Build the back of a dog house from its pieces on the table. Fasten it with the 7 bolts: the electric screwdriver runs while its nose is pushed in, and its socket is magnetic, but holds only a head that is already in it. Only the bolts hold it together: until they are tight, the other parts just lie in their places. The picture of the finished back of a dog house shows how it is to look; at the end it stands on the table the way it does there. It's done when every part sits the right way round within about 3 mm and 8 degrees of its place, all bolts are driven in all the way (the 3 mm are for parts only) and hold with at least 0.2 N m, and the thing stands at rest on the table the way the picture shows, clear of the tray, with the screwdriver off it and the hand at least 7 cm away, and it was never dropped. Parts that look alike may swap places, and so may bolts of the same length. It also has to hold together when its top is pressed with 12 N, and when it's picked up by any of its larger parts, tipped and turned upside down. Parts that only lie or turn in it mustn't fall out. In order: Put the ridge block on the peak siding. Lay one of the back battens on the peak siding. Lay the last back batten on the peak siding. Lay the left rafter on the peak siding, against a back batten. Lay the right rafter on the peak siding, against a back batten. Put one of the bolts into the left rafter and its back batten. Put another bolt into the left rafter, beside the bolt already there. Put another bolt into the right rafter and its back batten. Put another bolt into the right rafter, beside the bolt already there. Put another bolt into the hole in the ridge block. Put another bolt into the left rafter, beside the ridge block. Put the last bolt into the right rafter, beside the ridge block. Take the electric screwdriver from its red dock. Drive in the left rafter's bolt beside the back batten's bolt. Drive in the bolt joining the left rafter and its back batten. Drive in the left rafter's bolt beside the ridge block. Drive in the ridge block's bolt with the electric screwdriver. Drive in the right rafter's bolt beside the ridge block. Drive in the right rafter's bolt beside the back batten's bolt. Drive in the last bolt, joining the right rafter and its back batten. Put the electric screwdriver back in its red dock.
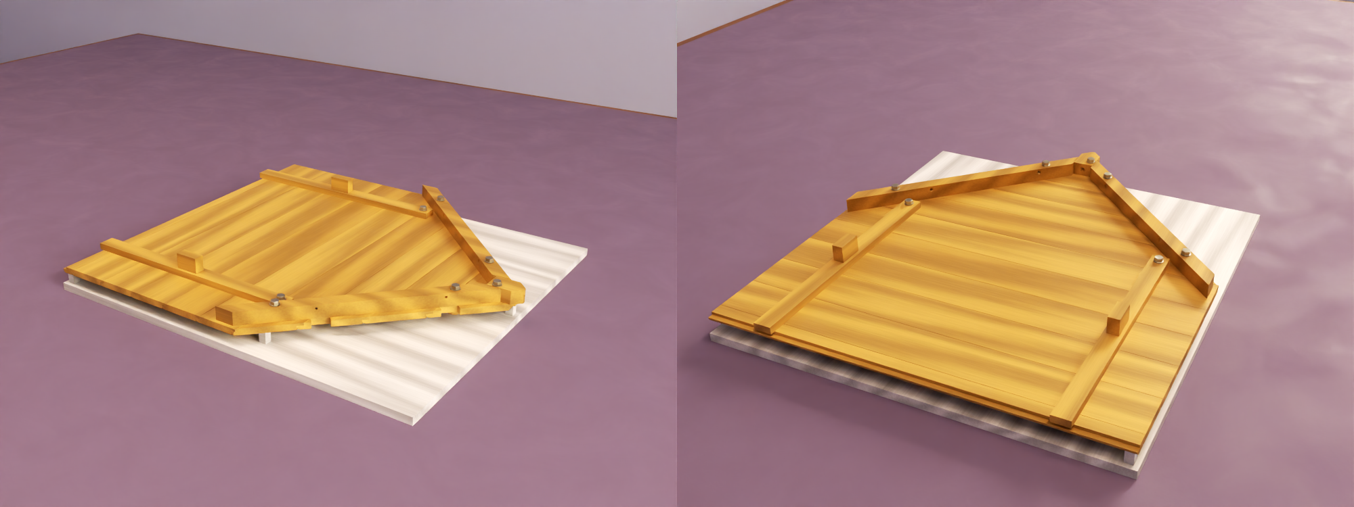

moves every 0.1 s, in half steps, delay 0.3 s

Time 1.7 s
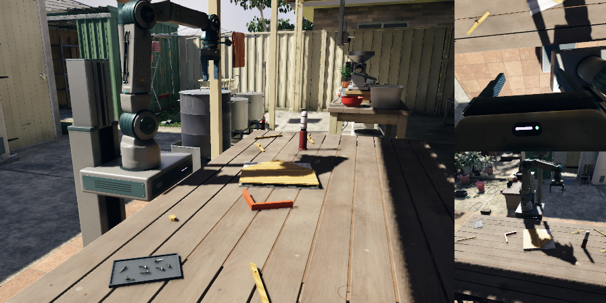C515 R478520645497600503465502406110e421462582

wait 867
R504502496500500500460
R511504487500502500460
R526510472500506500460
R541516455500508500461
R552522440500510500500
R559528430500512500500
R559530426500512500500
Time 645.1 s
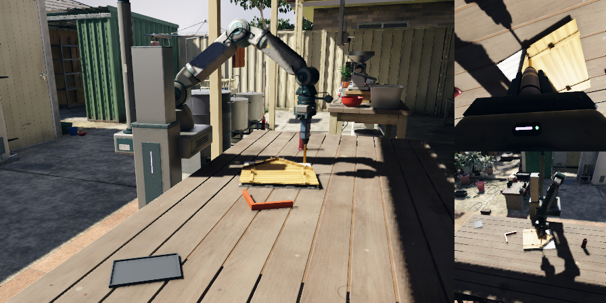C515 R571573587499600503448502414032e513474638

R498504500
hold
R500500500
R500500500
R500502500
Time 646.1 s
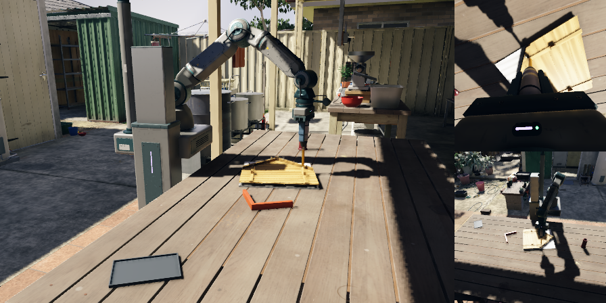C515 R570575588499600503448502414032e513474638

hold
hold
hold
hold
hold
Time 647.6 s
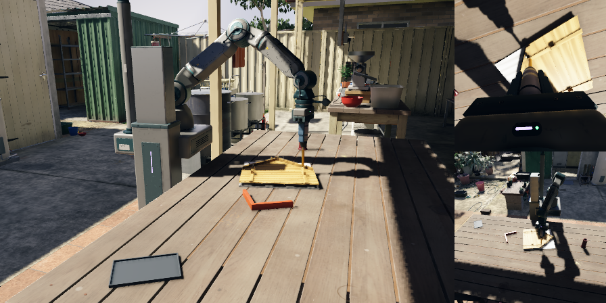C515 R570576588499600503448502414032e513474638

hold
hold
R500508500
hold
hold
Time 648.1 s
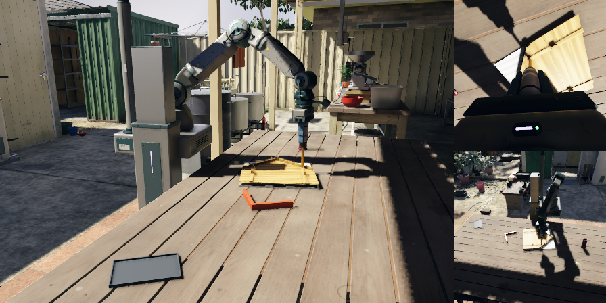C515 R569577588499600503448502414032e513475638

R500508500
hold
hold
R500508500
hold
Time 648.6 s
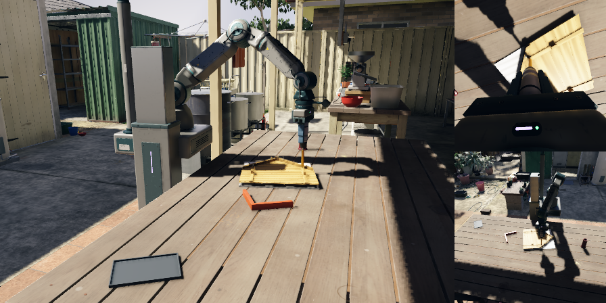C515 R569577588499600503448502414032e514475638

hold
hold
hold
hold
Re497500488
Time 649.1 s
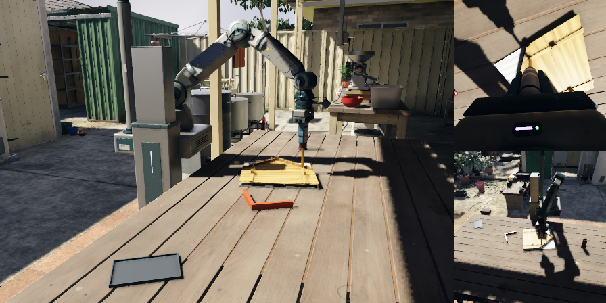C515 R569577588499600503448502414032e514475638

hold
hold
hold
hold
hold
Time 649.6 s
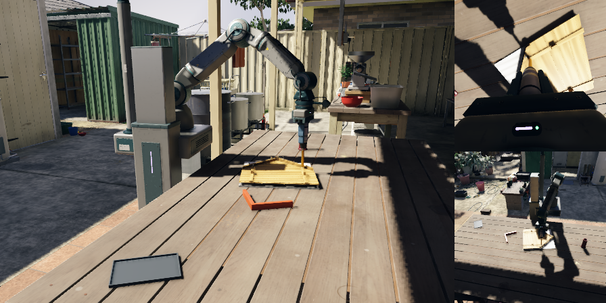C515 R569577588499600503448502414032e513475636

hold
hold
hold
hold
hold
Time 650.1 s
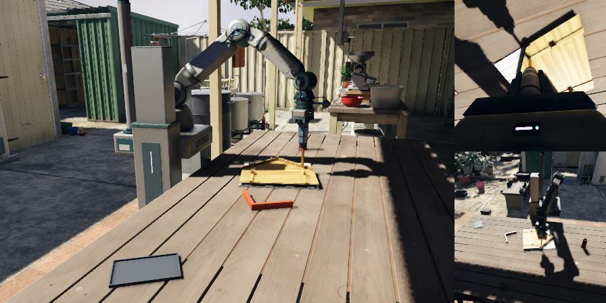C515 R569577588499600503448502414032e513474636

hold
hold
hold
hold
hold
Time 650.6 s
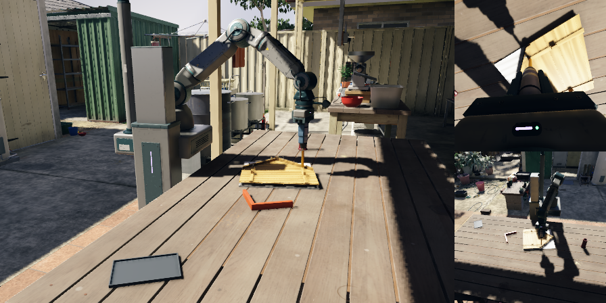C515 R569577588499600503448502414032e513475636

hold
hold
hold
hold
hold
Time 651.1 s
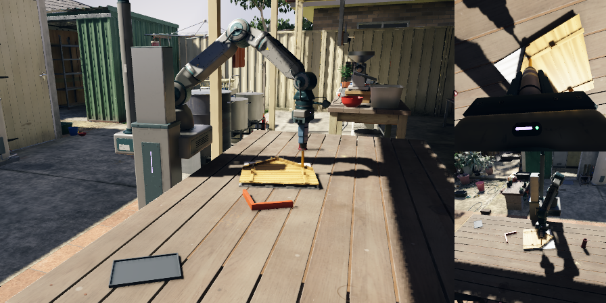C515 R569577588499600503448502414032e513475636

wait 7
R498506500
R498508500
R500508500
R500508500
R500508500
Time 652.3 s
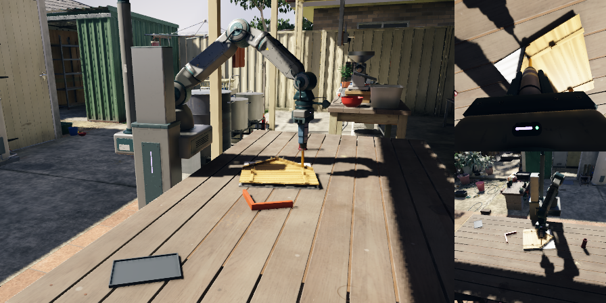C515 R569577588499600503448502414032e513474636

R500510500
hold
hold
hold
R500510500
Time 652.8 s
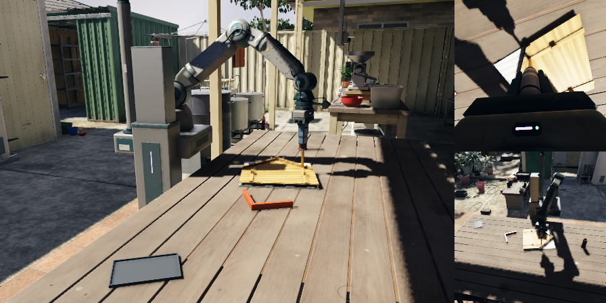C515 R569578588499600503448502414032e513475636

hold
hold
hold
hold
R500510500
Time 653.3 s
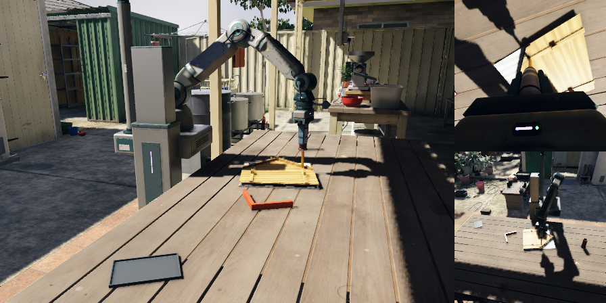C515 R569578588499600503448502414032e513475636

hold
hold
hold
hold
R500510500
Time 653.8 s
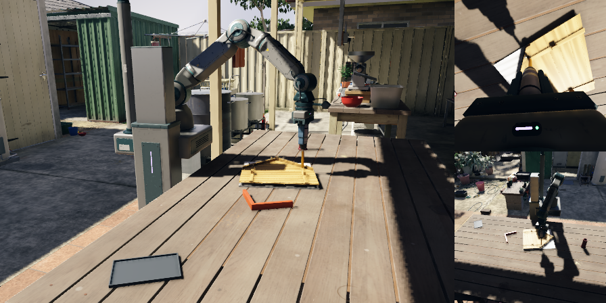C515 R569578588499600503448502414032e513475636

hold
hold
hold
hold
R500510500
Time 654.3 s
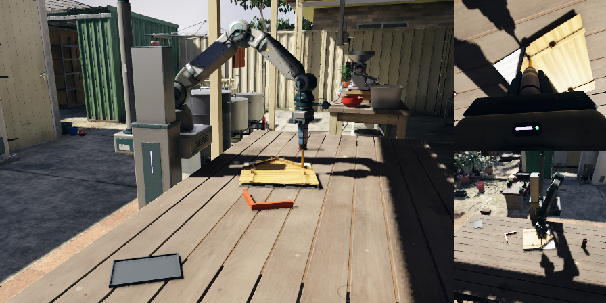C515 R569579588499600503448502414032e513475636

hold
hold
R498510500
hold
hold
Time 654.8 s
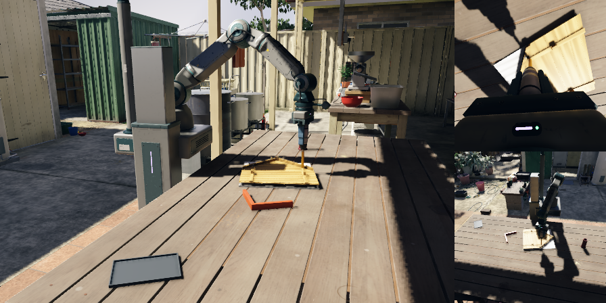C515 R569579588499600503448502414032e514475636

hold
hold
hold
hold
hold
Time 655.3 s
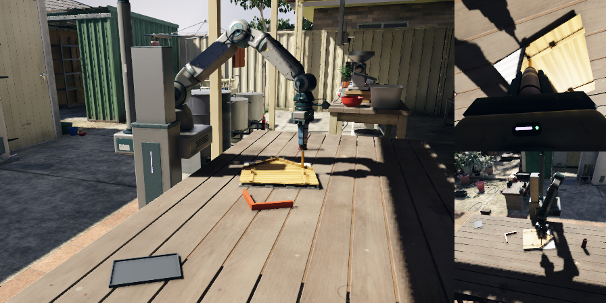C515 R569579588499600503448502414032e513475636

hold
hold
hold
hold
Re504504494
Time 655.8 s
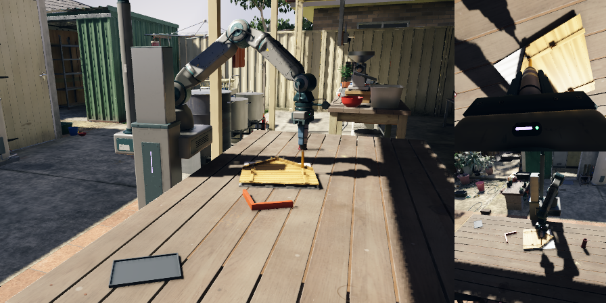C515 R569579588499600503448502414032e513475636

hold
hold
hold
hold
hold
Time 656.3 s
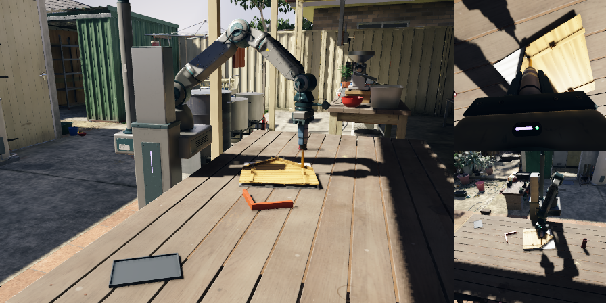C515 R569579588499600503448502414032e513475636

R498506500
R498502500
R500498500
R498500502498500500500
R496502506494500498500
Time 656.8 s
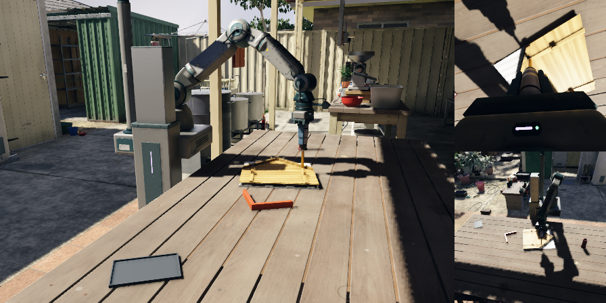C515 R569578588499600503448502414032e513475636

R491504513485502493500
R487504519479502487500
R486506523475500486500
R486508525473500486500
R486510523473500486500
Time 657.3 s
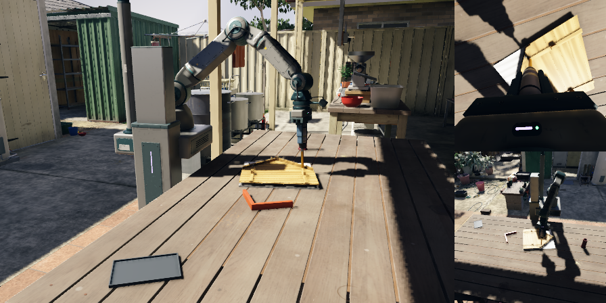C515 R568578590503600495448498415032e512472639

R484510523475500486500
R487510519481500489500
R491508513487500493500
R494502506494500498500
R496496502
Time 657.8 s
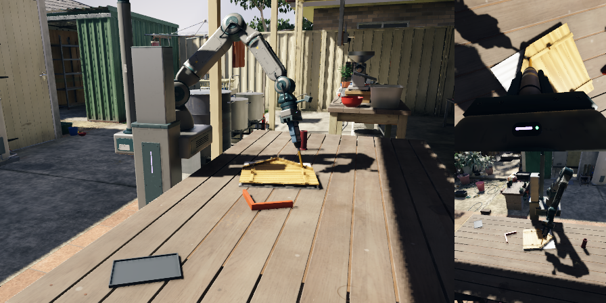C515 R564579597518594470446484417032e507467657

R498490500
R500486498
R502490502
hold
hold
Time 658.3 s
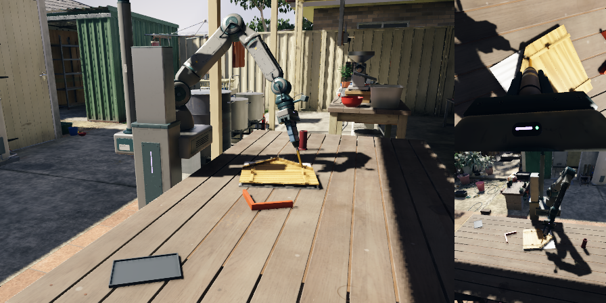C515 R563579598519592466446481418032e506467662

R498498500
hold
R500498500
hold
hold
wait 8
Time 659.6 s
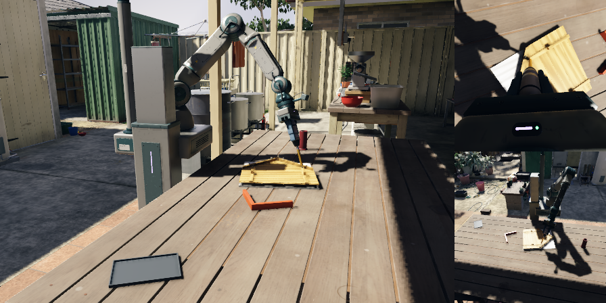C515 R563578598519592466446481418032e506467663

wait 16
R498492502502500500500
R496482504504500502500
R495466508508500503500
R493454515513500507500
R489462519517500511500
R488478523521500513500
R486488529527500516500
R481492538534500520500
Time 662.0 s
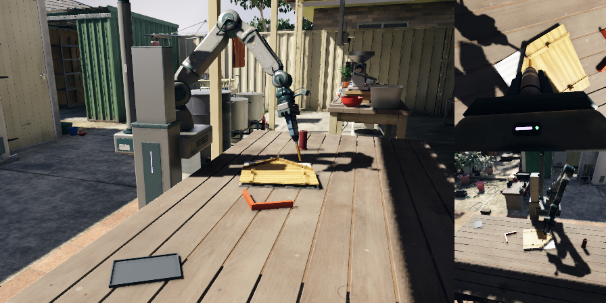C515 R563572600517594472447485417032e502462661

R479500540531500518500
R481508536525500514500
R484512529515500509500
R488510523506500504500
R491506515
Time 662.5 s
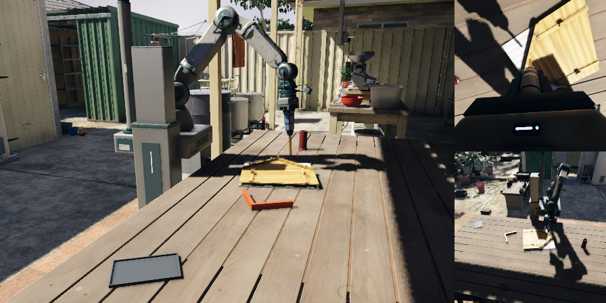C515 R559569608502600496448498415032e500460653

hold
hold
hold
hold
hold
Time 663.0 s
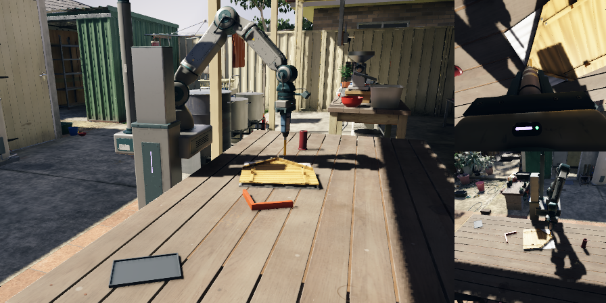C515 R556571613498600503448502415032e500460652

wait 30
R498500502
R494506502
R490510505
R492510503
R496506502
R498504500
R498502500
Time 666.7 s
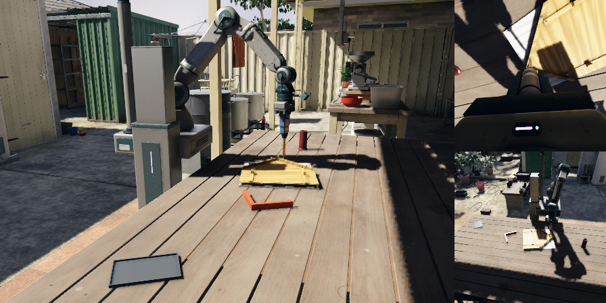C515 R555573613498600503448502415032e500460652

hold
R500500500
R500502500
hold
hold
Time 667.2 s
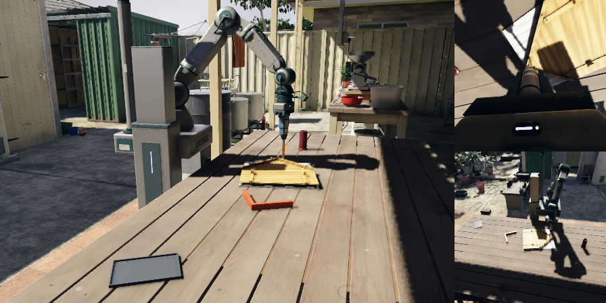C515 R554574613499600503448502415032e500461652

hold
hold
hold
hold
hold
hold
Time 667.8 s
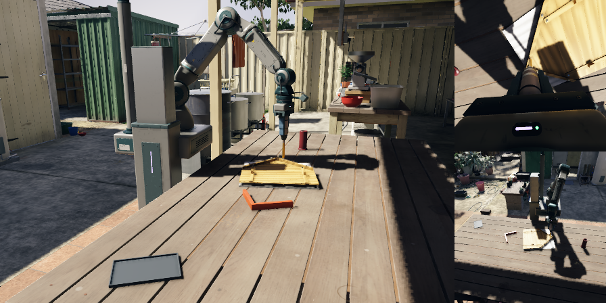C515 R555575613499600503448502415032e500461652

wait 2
R500502500
R500506502
R498510502
hold
R498508500
hold
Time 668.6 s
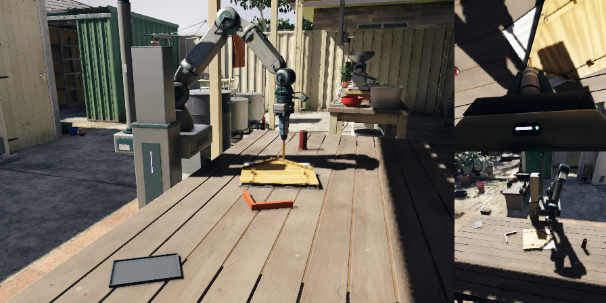C515 R555575614499600503448502415032e501461652

hold
hold
R498508500
hold
hold
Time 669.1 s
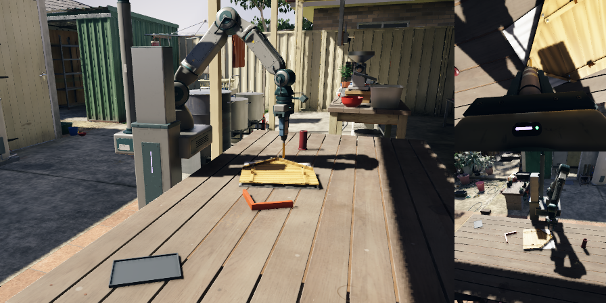C515 R555575614499600503448503415032e501461652

R498508500
hold
hold
R500508500
hold
